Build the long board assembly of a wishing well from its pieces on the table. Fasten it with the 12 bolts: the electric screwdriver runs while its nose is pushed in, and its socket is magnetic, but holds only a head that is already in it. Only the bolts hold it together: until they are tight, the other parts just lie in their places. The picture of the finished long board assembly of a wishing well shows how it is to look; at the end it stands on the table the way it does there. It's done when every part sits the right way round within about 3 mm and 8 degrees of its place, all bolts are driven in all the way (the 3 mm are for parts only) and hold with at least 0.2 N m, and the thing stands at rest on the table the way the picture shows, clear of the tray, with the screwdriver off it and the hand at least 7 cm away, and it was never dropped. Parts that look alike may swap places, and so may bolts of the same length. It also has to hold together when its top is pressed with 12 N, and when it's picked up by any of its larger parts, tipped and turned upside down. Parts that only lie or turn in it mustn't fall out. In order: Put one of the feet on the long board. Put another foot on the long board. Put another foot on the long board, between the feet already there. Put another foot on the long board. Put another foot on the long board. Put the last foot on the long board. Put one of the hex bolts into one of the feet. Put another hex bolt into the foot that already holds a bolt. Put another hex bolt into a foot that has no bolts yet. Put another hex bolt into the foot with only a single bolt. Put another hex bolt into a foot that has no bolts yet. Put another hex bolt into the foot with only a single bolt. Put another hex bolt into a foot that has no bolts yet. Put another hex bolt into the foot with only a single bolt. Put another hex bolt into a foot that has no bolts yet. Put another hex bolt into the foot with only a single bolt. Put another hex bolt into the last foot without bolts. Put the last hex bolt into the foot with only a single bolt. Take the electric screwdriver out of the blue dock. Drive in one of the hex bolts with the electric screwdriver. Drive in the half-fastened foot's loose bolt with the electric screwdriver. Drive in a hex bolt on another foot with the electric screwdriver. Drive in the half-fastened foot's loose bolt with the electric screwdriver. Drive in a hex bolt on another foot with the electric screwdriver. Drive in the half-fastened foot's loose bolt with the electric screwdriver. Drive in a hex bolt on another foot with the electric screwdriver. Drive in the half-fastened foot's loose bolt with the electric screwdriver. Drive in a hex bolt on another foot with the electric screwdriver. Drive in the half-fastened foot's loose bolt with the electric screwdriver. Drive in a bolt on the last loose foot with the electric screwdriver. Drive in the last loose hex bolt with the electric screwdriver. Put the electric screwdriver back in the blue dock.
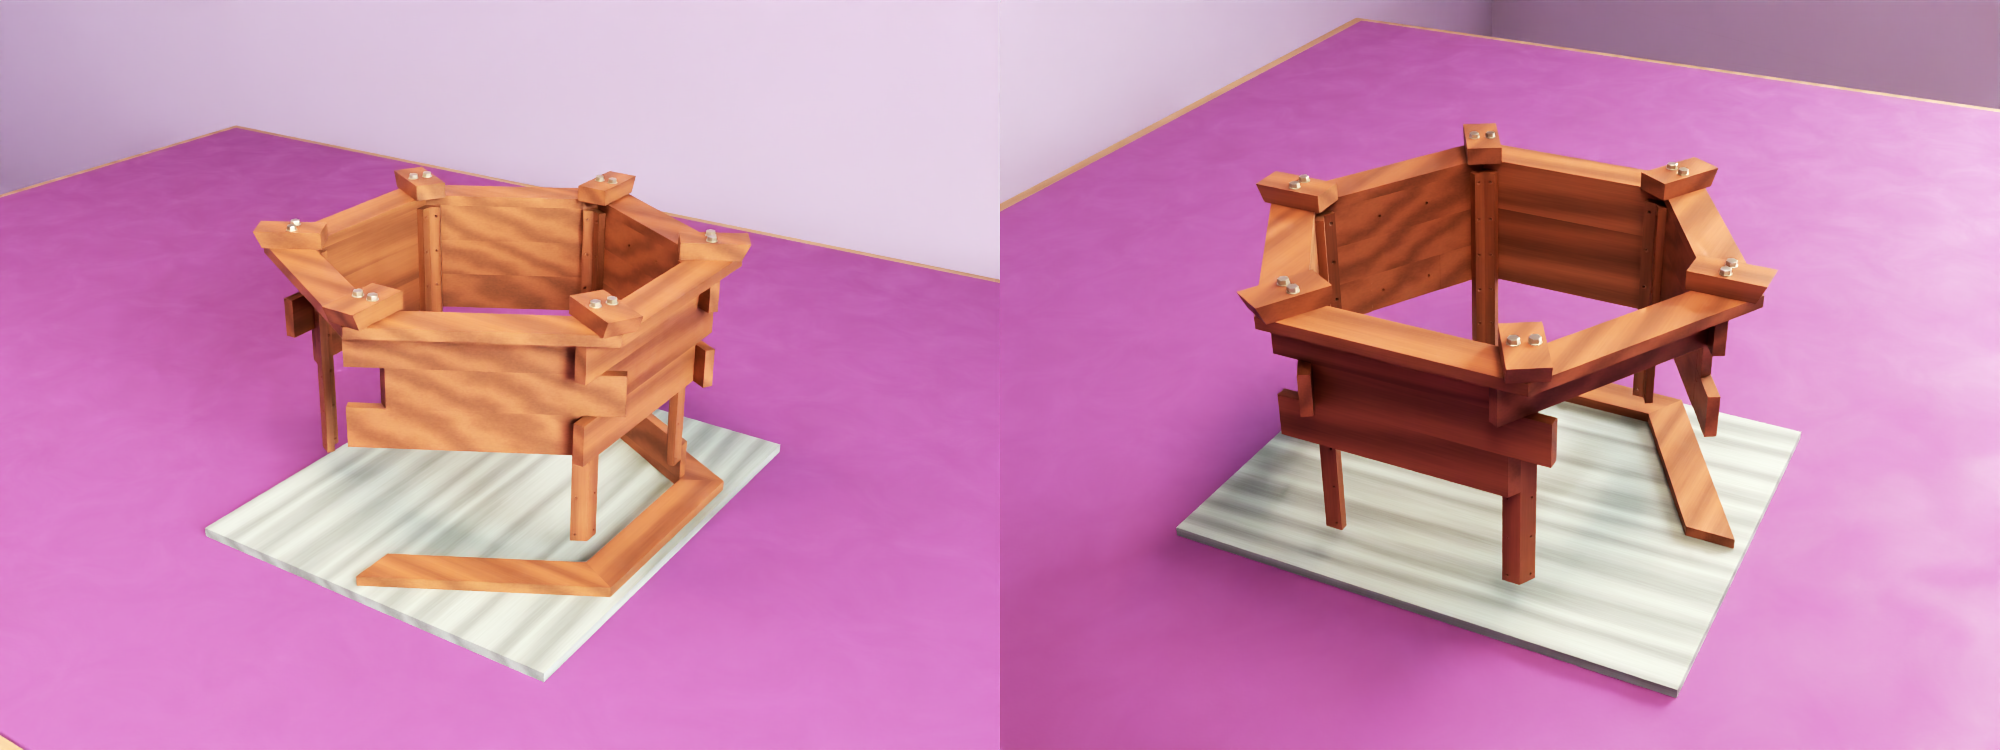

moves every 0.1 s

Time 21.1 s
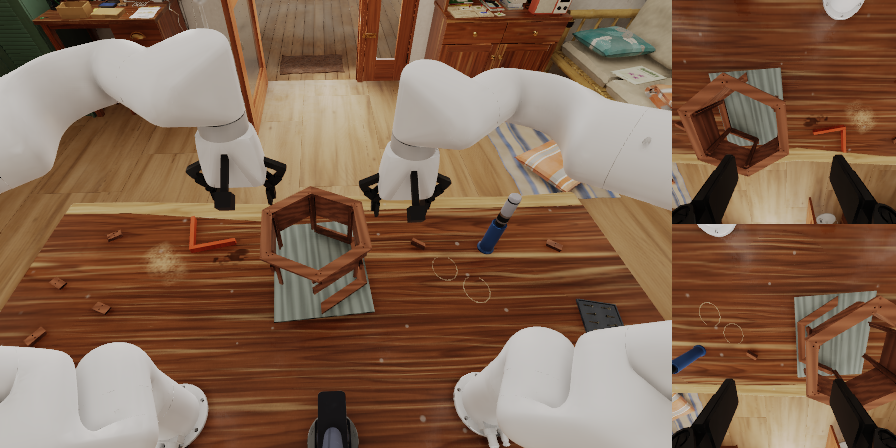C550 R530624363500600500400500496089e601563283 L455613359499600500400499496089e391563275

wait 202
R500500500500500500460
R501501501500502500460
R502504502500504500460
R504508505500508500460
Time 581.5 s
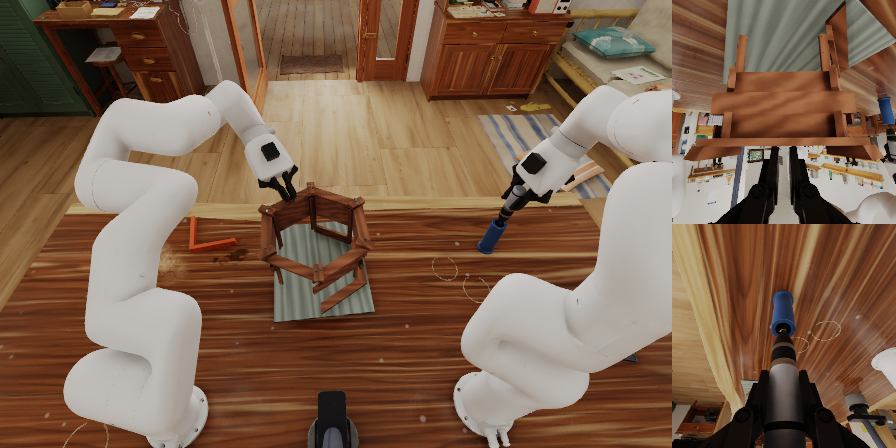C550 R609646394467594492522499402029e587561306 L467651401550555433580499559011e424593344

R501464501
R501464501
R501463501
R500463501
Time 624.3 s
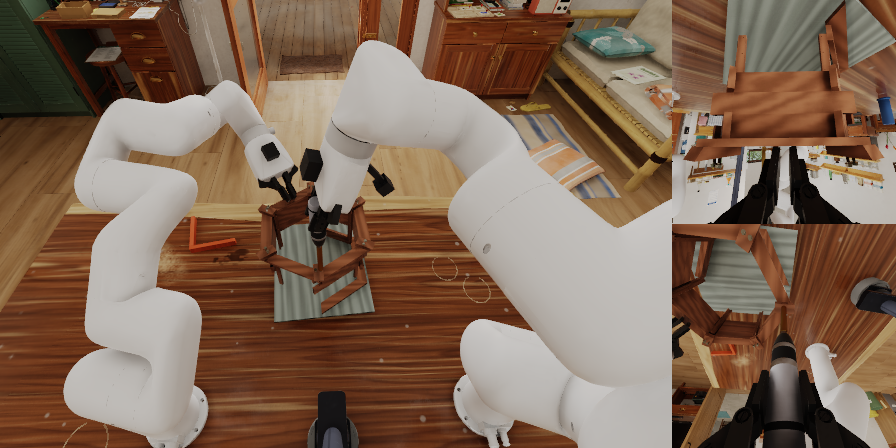C550 R489609345466594492521499402030e559569257 L467651401550555433580499559010e424593344

R499506500
R499506500
R500506500
hold
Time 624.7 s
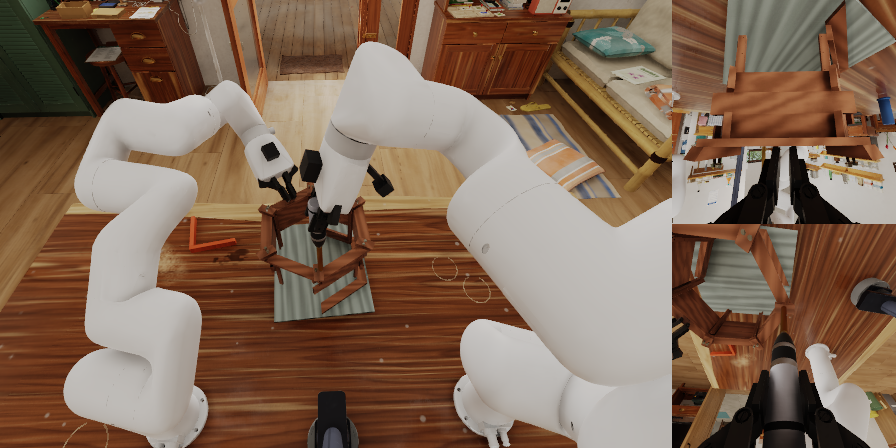C550 R489610345466594491521499402030e559569257 L467651401550555433580499559010e424593344

hold
R499505500
hold
R499506499
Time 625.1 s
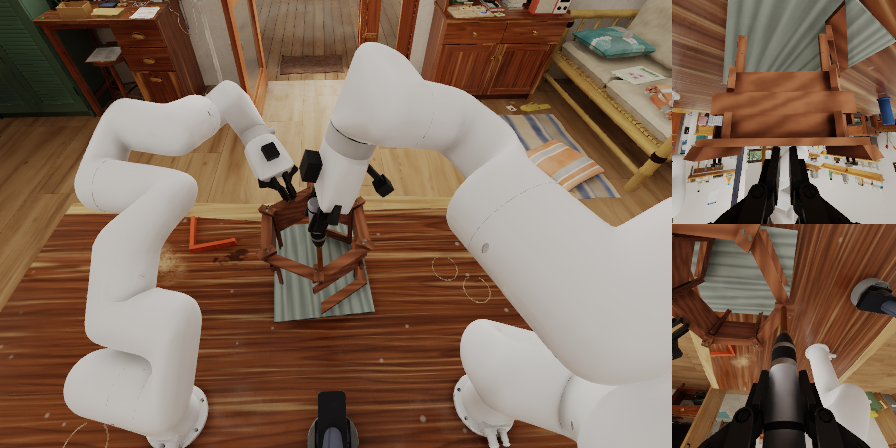C550 R489610345466594491522499402030e559569257 L467651401550555433580499559010e424593344

hold
hold
R500505500
hold
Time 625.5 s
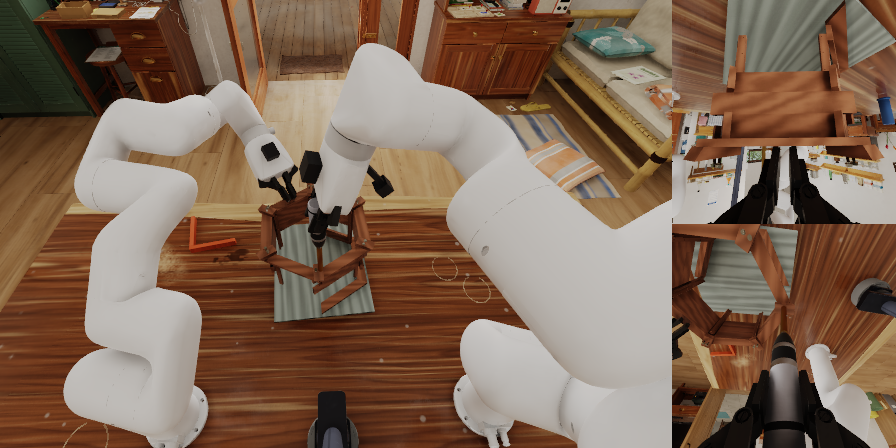C550 R489610345466594492522499402030e559569257 L467651401550555433580499559010e424593344

hold
hold
hold
hold
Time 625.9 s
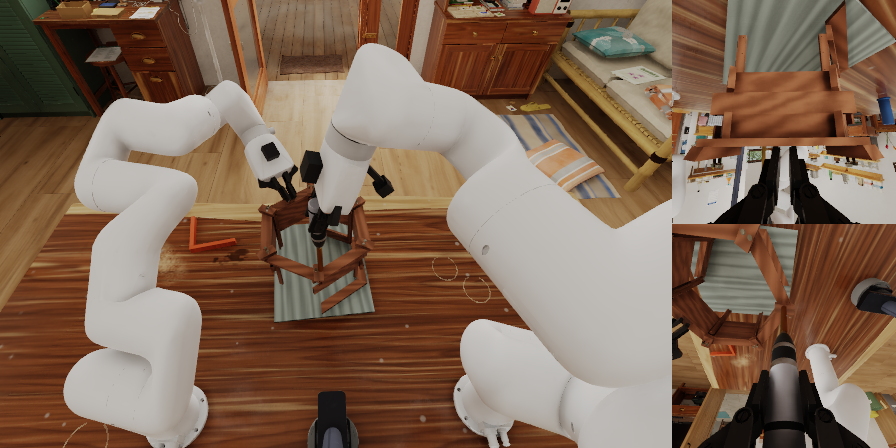C550 R489610345466594492521499402030e559569257 L467651401550555433580499559010e424593344

hold
hold
R499506500
hold
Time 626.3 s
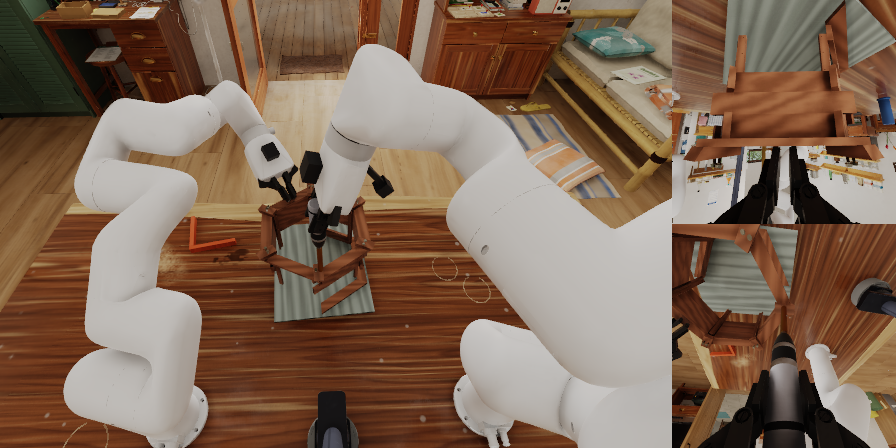C550 R489611345466594491521499402030e559569257 L467651401550555433580499559010e424593344

R500506500
hold
R500506500
hold
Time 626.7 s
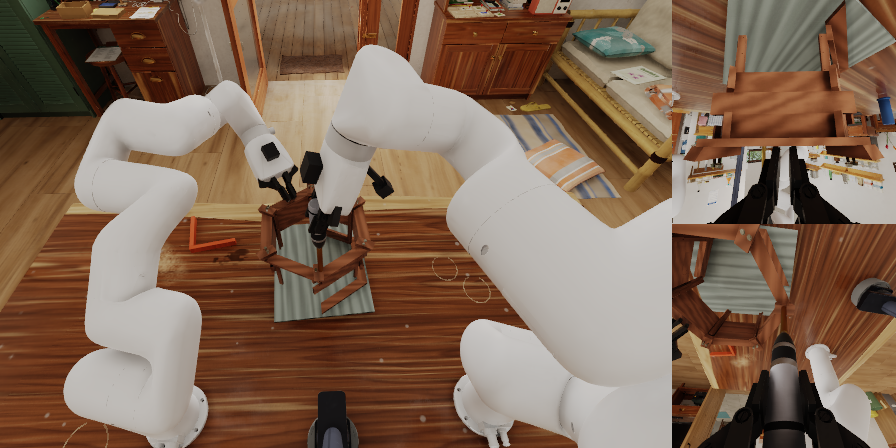C550 R489611345466594491521499402030e559569257 L467651401550555433580499559010e424593344

R500506500
hold
hold
R500506499500500500500
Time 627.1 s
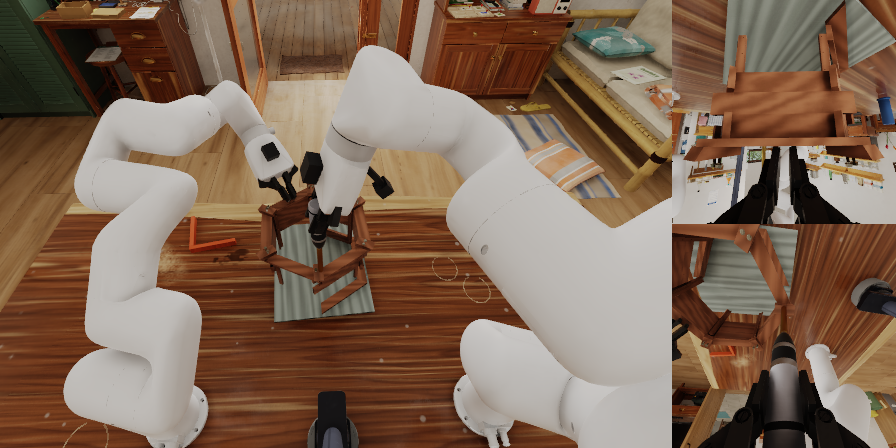C550 R489611345466594491521499402030e559569257 L467651401550555433580499559010e424593344

hold
hold
hold
R500506500
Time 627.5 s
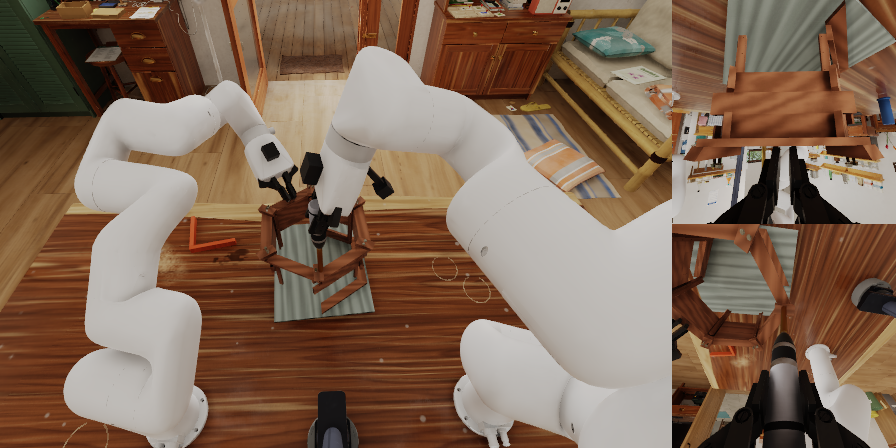C550 R489611345466594491522499402030e559569257 L467651401550555433580499559010e424593344

hold
hold
hold
hold
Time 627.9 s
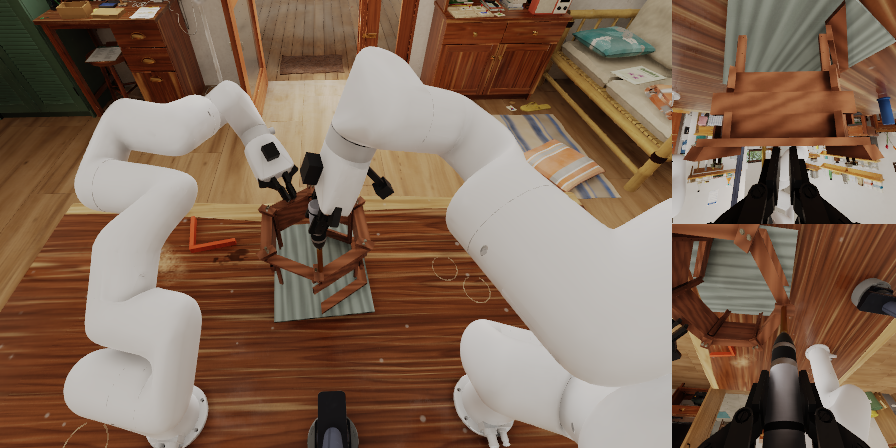C550 R489611345466594491522499402030e559569257 L467651401550555433580499559010e424593344

R499506499
hold
hold
hold
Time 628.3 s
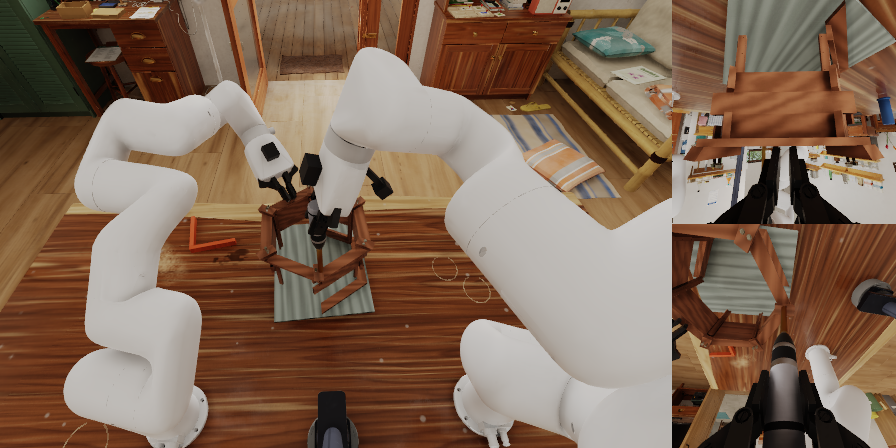C550 R489611345467594491522499403030e559569257 L467651401550555433580499559010e424593344

hold
hold
hold
hold
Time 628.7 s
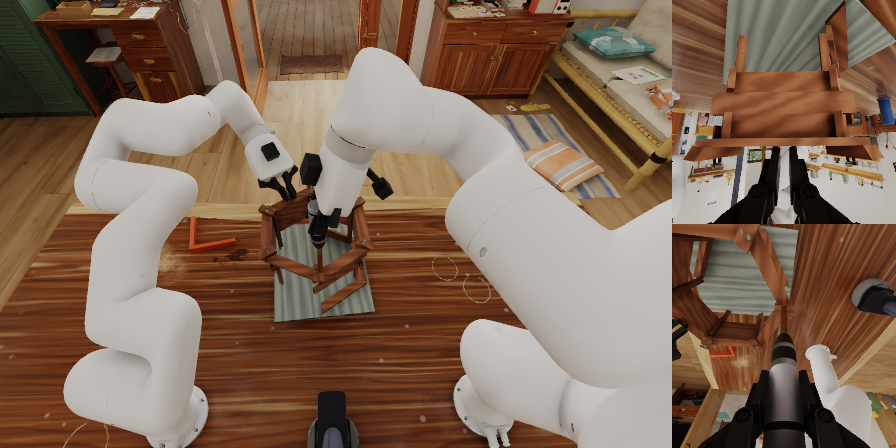C550 R489611345466594492521499402030e559569257 L467651401550555433580499559010e424593344

hold
R500506500
hold
hold
